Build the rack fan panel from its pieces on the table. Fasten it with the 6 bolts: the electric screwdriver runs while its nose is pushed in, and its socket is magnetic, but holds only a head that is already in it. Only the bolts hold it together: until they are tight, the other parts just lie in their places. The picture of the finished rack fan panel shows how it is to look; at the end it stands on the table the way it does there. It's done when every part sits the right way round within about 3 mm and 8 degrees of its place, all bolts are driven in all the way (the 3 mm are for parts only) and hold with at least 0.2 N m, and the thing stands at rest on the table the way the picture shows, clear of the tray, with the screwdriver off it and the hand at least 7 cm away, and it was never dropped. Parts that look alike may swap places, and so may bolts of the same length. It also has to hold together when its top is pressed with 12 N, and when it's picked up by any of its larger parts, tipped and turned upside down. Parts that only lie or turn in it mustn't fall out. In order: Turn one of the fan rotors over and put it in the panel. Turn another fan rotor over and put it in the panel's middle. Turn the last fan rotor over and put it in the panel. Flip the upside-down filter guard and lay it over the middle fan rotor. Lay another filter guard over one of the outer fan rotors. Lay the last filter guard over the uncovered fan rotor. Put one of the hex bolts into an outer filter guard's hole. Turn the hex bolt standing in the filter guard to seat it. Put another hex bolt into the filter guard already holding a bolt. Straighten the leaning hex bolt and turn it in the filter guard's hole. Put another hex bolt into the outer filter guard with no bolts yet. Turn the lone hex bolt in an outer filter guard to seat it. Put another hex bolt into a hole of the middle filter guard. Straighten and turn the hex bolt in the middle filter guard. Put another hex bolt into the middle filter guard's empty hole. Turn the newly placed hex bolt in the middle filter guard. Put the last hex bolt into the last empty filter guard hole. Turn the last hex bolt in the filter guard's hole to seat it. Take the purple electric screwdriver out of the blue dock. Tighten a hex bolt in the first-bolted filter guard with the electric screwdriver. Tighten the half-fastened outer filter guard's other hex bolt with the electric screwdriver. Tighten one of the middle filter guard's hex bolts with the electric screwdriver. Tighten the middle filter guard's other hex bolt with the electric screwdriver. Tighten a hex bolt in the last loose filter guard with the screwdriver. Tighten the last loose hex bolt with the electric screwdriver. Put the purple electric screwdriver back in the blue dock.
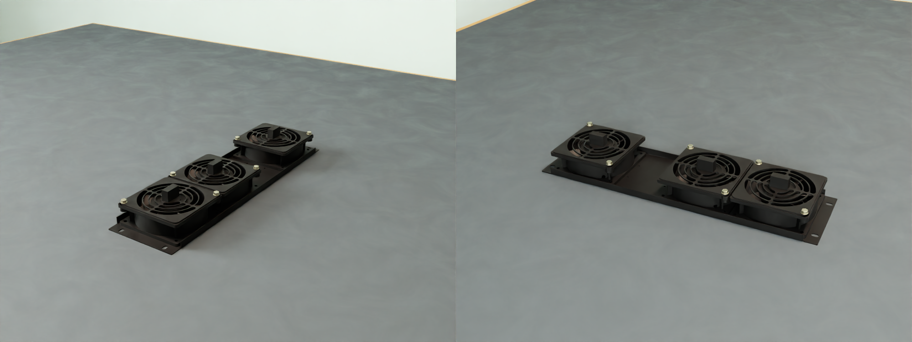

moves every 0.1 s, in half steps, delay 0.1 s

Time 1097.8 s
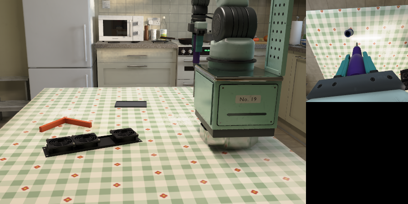C515 R556537629499600503521503402037e561427564

R540478554497516497500
R527490538497512497500
R515500522499508498500
R507504510500504500500
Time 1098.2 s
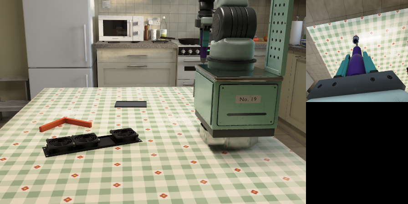C515 R563533639500600500510500401037e562431570

R500504504
hold
hold
hold
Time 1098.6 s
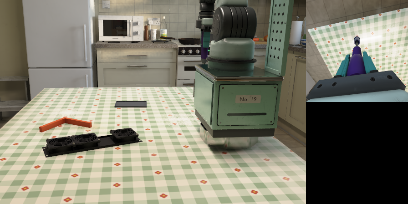C515 R564534640500600500509500400037e562431571

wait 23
R500502500
R500508500
R499514498
R499516498
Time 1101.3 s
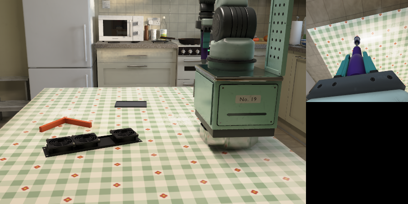C515 R564536640500600500510500400037e562432572

R500518500
R500520500
R500522500
R500522500
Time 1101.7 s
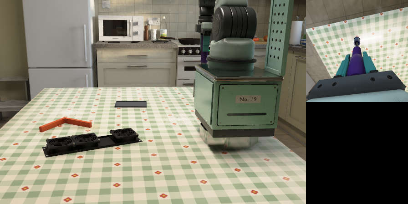C515 R564540640500600500510500400037e562434574

R500522500
R500526500
R500530500
R500534500
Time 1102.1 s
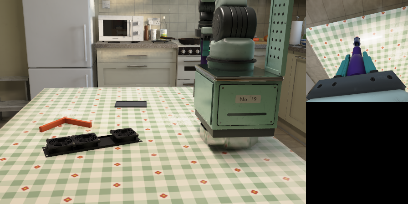C515 R564546640500600500510500400037e562436577

R500538500
R500542500
R500540500
R500532500
